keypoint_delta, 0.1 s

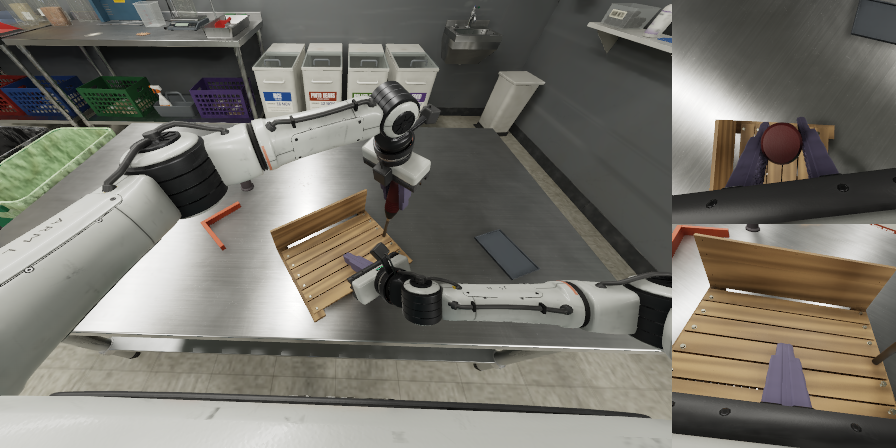R 36 527 309, -41 62 67, 85 0 52, 0. L 150 395 402, 25 94 23, 67 0 -74, 37. Base. Head 2 51. Camera 562, 0 78 63, 100 0 0

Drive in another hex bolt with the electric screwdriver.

R501504500501502500501502499 L501484499489500512511500488 B500500500 E500500
